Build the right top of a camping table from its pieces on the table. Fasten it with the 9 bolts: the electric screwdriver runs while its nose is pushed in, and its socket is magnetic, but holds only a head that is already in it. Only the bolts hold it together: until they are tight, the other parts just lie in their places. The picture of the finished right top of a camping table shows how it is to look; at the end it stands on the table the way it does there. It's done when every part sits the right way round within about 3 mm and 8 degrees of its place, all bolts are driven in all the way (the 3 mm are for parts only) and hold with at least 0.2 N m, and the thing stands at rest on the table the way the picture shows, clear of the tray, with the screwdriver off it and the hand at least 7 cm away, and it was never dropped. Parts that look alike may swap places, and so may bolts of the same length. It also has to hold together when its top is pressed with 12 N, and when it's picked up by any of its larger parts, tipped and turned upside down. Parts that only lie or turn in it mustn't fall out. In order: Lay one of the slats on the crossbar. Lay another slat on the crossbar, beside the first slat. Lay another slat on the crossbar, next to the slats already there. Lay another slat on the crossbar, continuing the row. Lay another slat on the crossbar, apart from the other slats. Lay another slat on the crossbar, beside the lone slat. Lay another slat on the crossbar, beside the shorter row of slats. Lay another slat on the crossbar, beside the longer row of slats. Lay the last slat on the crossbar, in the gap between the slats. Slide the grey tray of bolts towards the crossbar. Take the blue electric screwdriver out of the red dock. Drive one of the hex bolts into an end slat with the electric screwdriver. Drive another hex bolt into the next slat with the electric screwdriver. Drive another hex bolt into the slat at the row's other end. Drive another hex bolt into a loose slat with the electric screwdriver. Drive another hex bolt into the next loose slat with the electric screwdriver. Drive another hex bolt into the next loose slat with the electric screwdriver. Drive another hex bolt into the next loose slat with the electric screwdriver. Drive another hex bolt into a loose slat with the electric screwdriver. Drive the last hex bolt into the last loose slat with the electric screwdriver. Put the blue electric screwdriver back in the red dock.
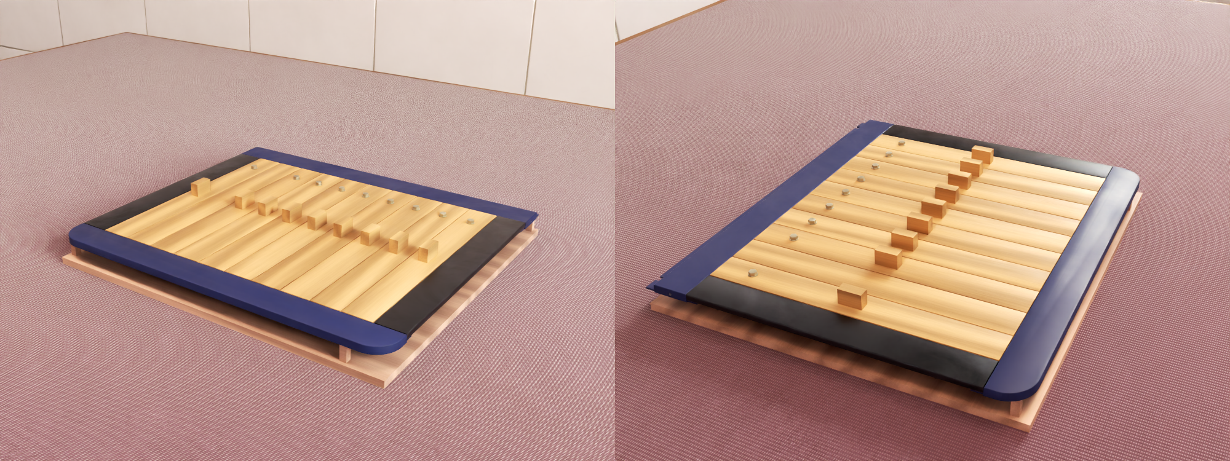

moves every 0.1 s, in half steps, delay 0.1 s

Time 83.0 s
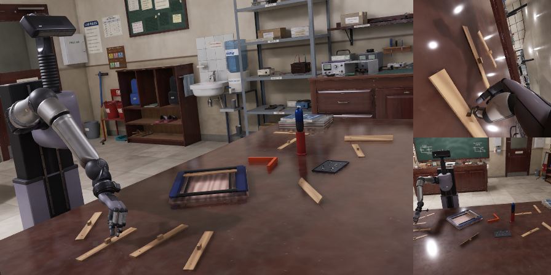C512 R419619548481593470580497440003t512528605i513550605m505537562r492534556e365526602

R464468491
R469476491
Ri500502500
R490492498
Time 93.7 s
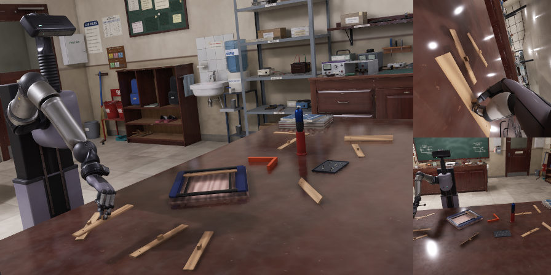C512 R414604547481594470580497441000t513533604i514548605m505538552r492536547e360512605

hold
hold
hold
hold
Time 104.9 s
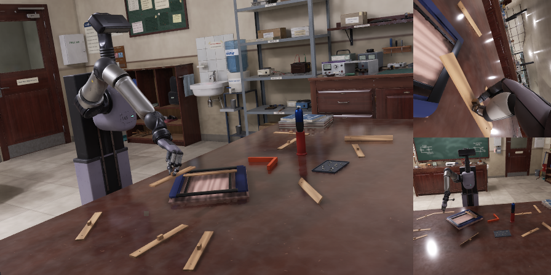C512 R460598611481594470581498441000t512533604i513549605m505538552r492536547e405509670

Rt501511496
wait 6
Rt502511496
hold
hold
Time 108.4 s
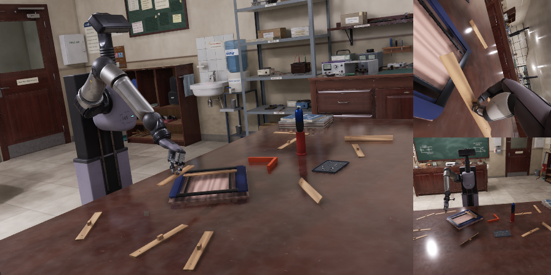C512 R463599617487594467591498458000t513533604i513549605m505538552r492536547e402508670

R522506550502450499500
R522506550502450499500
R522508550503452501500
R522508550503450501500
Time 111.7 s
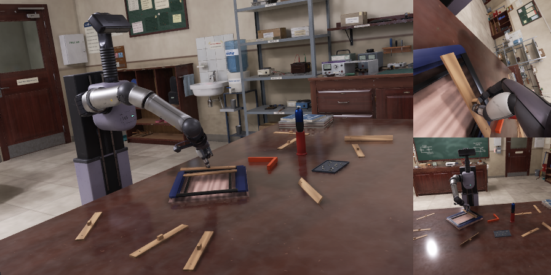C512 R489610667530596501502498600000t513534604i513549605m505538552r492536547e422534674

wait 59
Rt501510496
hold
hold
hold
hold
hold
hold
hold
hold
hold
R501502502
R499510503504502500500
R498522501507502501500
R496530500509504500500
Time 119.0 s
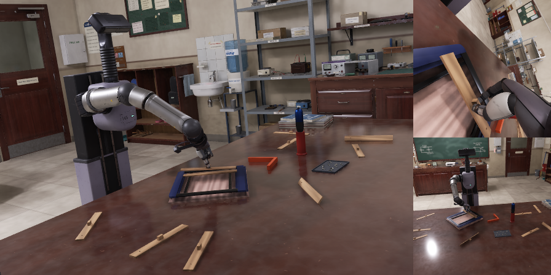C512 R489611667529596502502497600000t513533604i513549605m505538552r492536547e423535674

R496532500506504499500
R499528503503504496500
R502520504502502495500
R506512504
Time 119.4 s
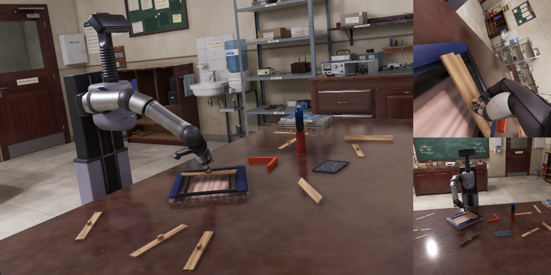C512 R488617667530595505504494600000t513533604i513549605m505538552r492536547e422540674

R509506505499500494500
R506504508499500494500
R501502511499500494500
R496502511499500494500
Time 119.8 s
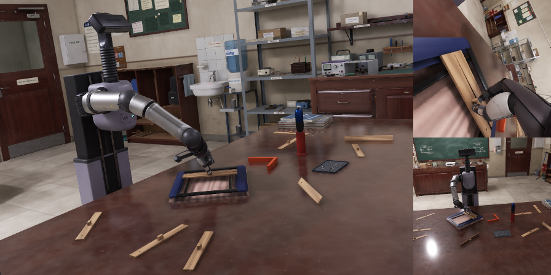C512 R489618668533594505504493600000t513533604i514549605m505538552r492536547e422542673

R496502511
hold
R500500504
hold
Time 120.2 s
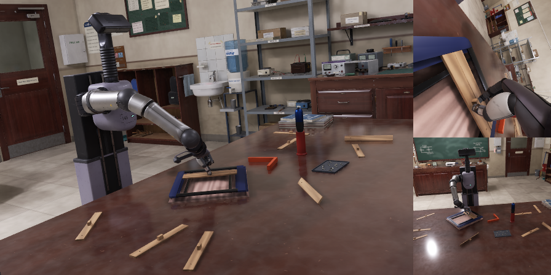C512 R489619669535594505504493600000t513533604i514549605m505538552r492536547e422540673

hold
hold
hold
hold
hold
hold
hold
hold
hold
hold
hold
hold
hold
hold
hold
hold
hold
hold
hold
hold
hold
hold
hold
hold
hold
hold
hold
hold
hold
hold
hold
Rt502510497
hold
hold
hold
hold
hold
hold
hold
hold
hold
hold
hold
hold
hold
hold
hold
hold
hold
hold
hold
hold
hold
hold
hold
hold
hold
hold
hold
hold
hold
hold
hold
hold
hold
hold
hold
hold
hold
hold
hold
hold
hold
hold
hold
hold
hold
hold
hold
hold
hold
hold
hold
hold
hold
hold
hold
hold
hold
hold
hold
hold
hold
hold
Rt502511496
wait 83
Ri501490497
Rt503518492i503483493m500500501
Rt505529483i506472484m500500502r500500501
R499498503t503520491i503480491m500500501
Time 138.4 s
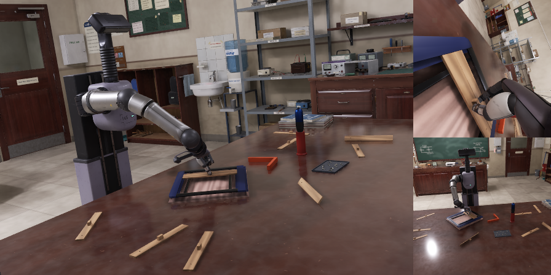C512 R489619669535593505504493600000t513534604i514549606m505538553r492536547e422540673

Rt500503499i500497499m500500499r500500499
R499498503t500498500i499502500r500500499
Rt500496500i498503500
Rt500497500
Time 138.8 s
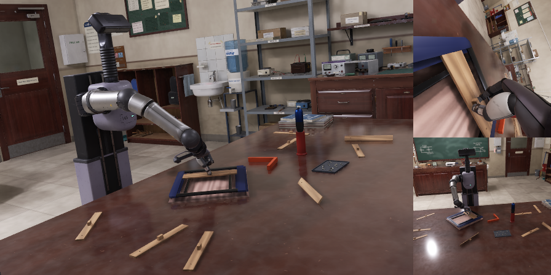C512 R489619669535594505504493600000t513533604i514551606m505538552r492536547e422540673

hold
Rt500494501i499503500m500500502r500499502
R501494502t499493501i499502500m500500504r500499504
R498488501t500492501m500499507r500498505
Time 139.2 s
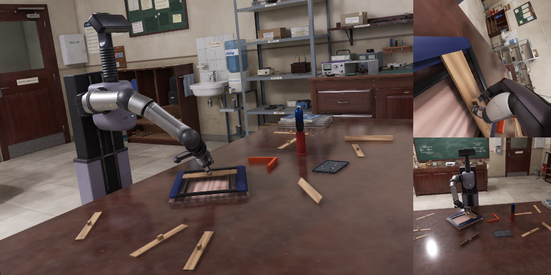C512 R489619669535594505504493600004t513529604i513553606m505538553r492535548e422540673

R494474501t500497500m500499504r500498505
R485462496500502500500m500498504r500499504e489456496
R473450486500508500500m500499503r500500503
R456448468500518500500
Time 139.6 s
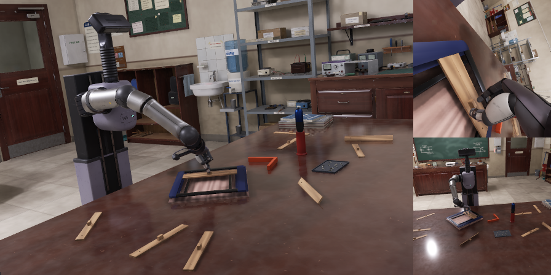C512 R488615668535593505505493600008t513524604i513554606m506536559r492533554e421537672

R431462444498532501500m500500502
R411478425498542501500r500500501
R397492416498546501500m500501501
R391498413500548500500
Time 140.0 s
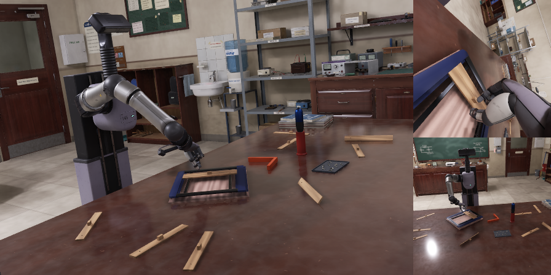C512 R477609659535593498522494597008t513525604i513554606m506536561r492534555e412526667

R391502413500550500500m500501501e406466461
R390502415498550501500
R392500414498550501500
R392498414499552503500
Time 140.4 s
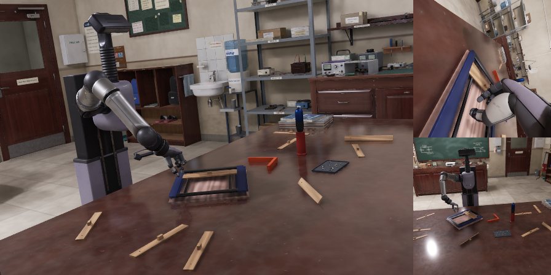C512 R460609645533593488548494588008t513525604i513554606m506537562r492534555e396519660

R392496414499552503500
R389496413499552503500
R391496413498550501500e416490492
R392496410498550501500
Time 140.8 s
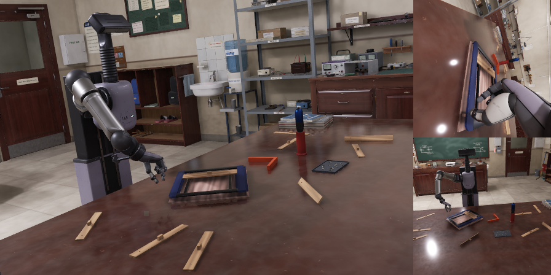C512 R440609628527594477573495568008t513525604i513554606m506537562r492534555e377516656

R394498409498550501500
R394500409499550503500
R393502407499550503500
R395504406499550503500e453512498
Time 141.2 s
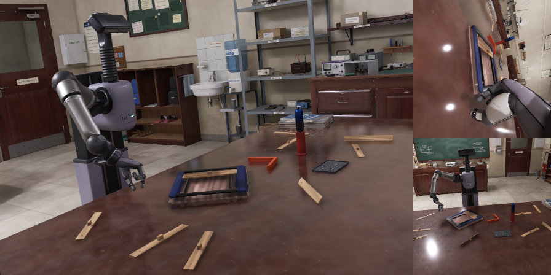C512 R425609615520594471588496548008t513525604i513554606m506537562r492534555e369516656

R397502405498552501500
R398502407498552501500
R397500410498552501500
R399502415499550503500e479518497
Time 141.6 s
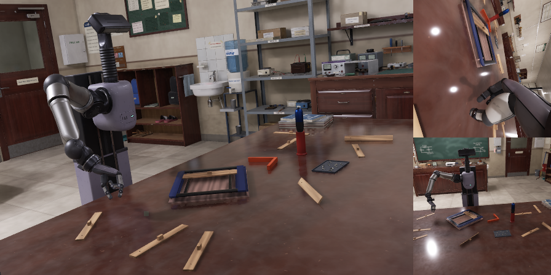C512 R408610600511594467598496521008t513525604i513554606m506537562r492534555e361519655

R403506418499546503500
R420516430499538503500
R446530453498526501500
R471534476
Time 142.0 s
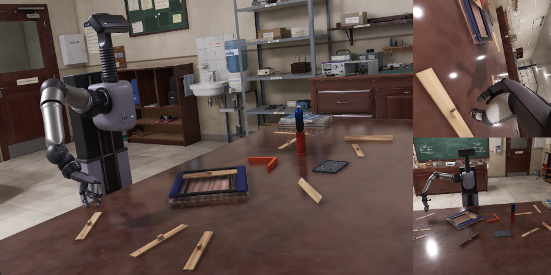C512 R393611587501594465600497497008t513525604i513554606m506537562r492534555e358522655

R488526494
hold
hold
R501500502
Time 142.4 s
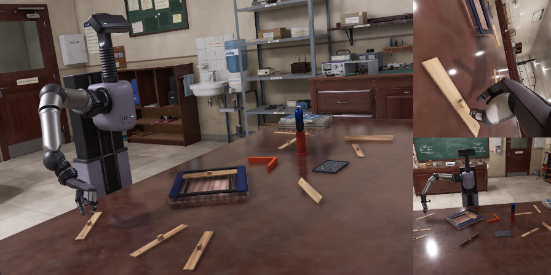C512 R390616585500594465600497493008t513525604i513554606m506537562r492534555e357527653

hold
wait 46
R500504504
R501514506
R500526509
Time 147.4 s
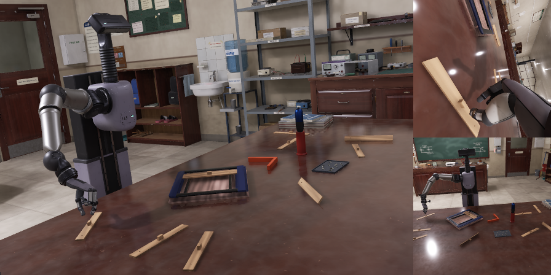C512 R391616585500593464600497493008t513525604i513554606m506537562r492534555e357527653

R499532507
R496534506
R498530505
R500522504
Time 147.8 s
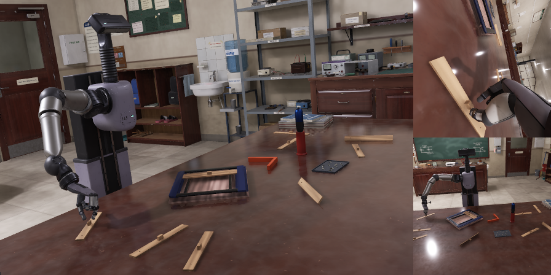C512 R390621586500594465600497493008t513525604i513554606m506537562r492534555e356530653

R502512504
hold
hold
hold
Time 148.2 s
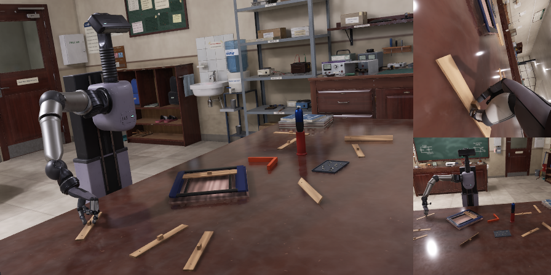C512 R390624586500594465600497493008t513525604i513554606m506537562r492534555e356533652

Rt500503500i501494500
Rt500504500
Rt500504500i501493499
Rt500504500i501493499
Rt500504500
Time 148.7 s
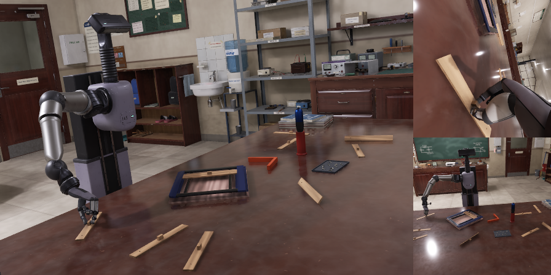C512 R390624586500593465600497493002t513528604i514548605m506537562r492534555e356533652

Rt499500500i500499500
Rt500504498i500496498m500500499r500500499
Rt501509497i501492497m500500497r500500498
Rt502512496i502489496
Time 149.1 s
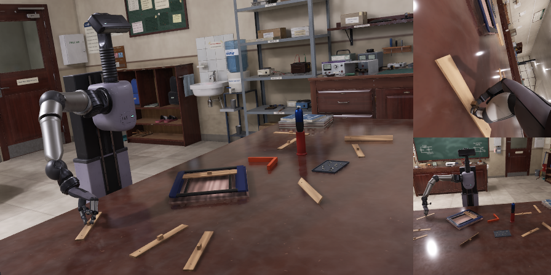C512 R390624586500593465600497493001t512528604i514546605m506537562r492534555e356533652

Rt501511497i502490496m500500497r500500497
Ri502489496m500500497
Rr500500498
Rm500500497r500500498
Rr500500498
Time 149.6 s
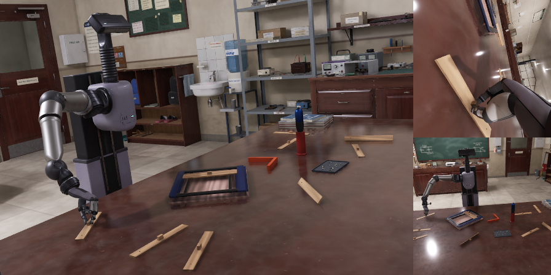C512 R390624586500593465600497493000t513530604i514545605m506537557r492534551e356533652

Rm500500497r500500498
Rr500500498
Rm500500498r500501498
R501496502m500501498
R501486502r500501499
R501470502t502511496r500501499
R500452504
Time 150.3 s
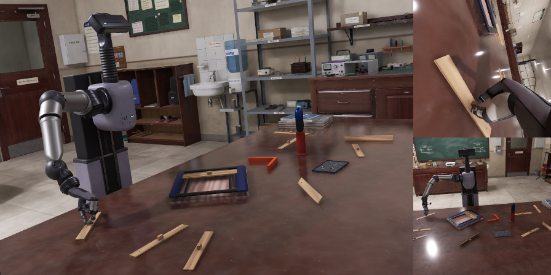C512 R390623586500593465600497493000t513530604i514545605m506538553r492535548e356532652

R500440504e505452511
R499442503r500501499
R499452503
R501470502
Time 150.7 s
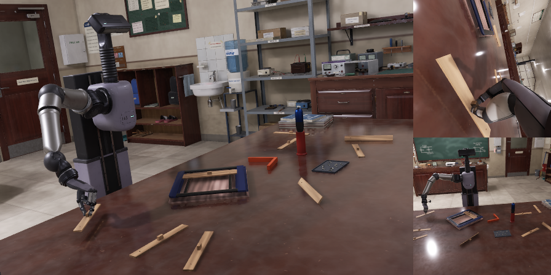C512 R390615587500593464600497493000t513530604i514545605m506538553r492536547e356526654

hold
hold
R501496502
hold
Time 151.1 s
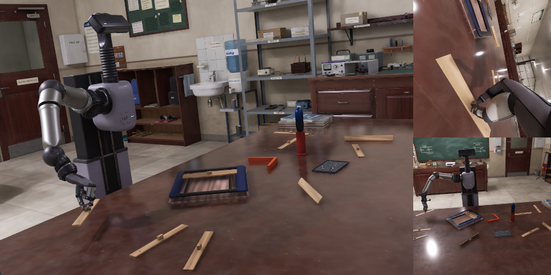C512 R390612586500593465600497493000t513530604i514545605m506538553r492536547e356523655

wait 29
Rt502510497
hold
hold
hold
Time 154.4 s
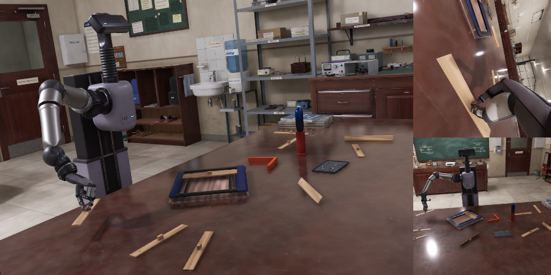C512 R390612587500593465600497493000t513530604i514545605m506538553r492536547e356523655

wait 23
Rt501511497
hold
hold
R502492504
R505484506499498503500
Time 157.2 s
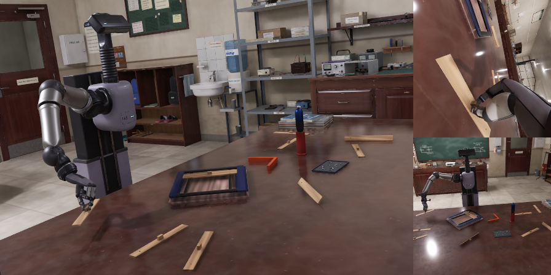C512 R390612587500593465600497493000t513530604i514545605m506538553r492536547e356523655

R520478524499490503500
R545482552500478504500
R570488577498468505500
R587494593498460505500
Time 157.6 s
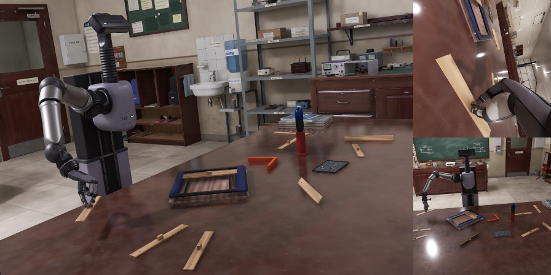C512 R394609591501593464600499500000t513530604i514545605m506538553r492536547e357518656

R596496598498456505500
R600496601499454507500e538470506
R601496600499454507500
R600496601501454506500
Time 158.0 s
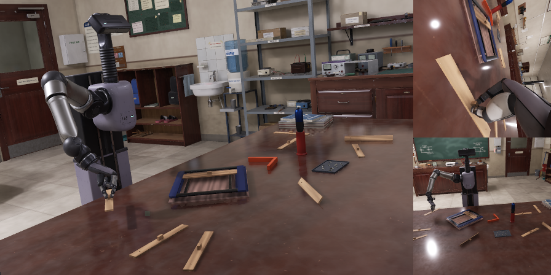C512 R407609604506593464598502521000t513530604i514545605m506538553r492536547e360515657

R599500599501454506500
R599502599498456505500e563486505
R600504601498456505500
R601502604498456505500
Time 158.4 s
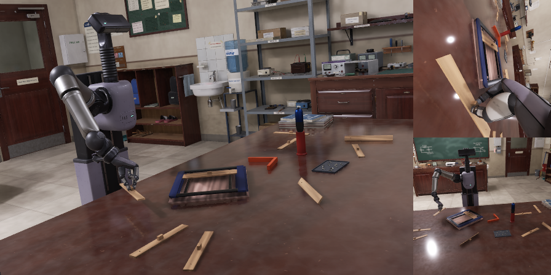C512 R424609620511593466589506544000t513530604i514545605m506538553r492536547e368511658

R600500605498454505500
R599498603498454505500
R596498602495454504500
R598498602495454504500e587494529
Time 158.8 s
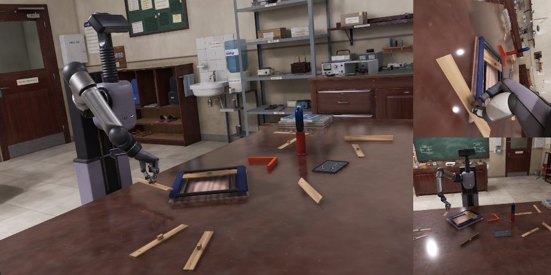C512 R440609636516593467575510565000t513530604i514545605m506538553r492536547e380509660

R599496603495454504500
R598496606495456504500
R597496604495456504500
R598496602495456503500e592504549
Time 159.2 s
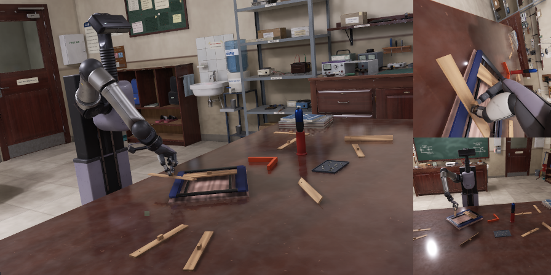C512 R456609652522593470556513582000t513530604i514545605m506538553r492536547e395508665

R598498602495454503500
R598498602495454503500
R596500602495456504500
R596500602495456504500
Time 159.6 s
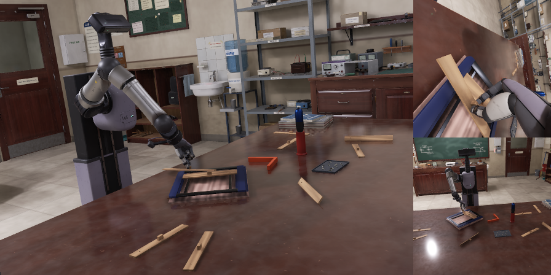C512 R472609668527592473534517593000t513530604i514545605m506538553r492536547e410509674

R585504592496462502500
R564508569498470501500e555530549
R539512543498482501500
hold
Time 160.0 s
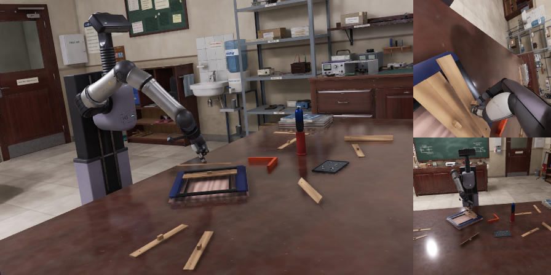C512 R486609682530593477513520597000t513530604i514545605m506538553r492536547e422514683

hold
hold
hold
hold
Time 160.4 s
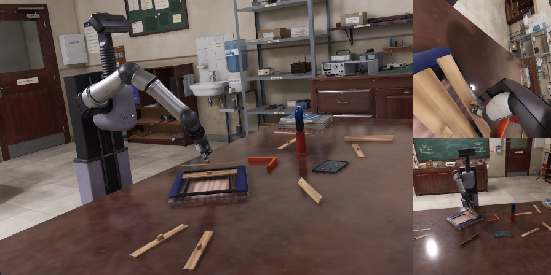C512 R488611685531593478509520598000t513530604i514545605m506538553r492536547e424516686

hold
hold
R499498503
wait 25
Rt502511496
hold
hold
hold
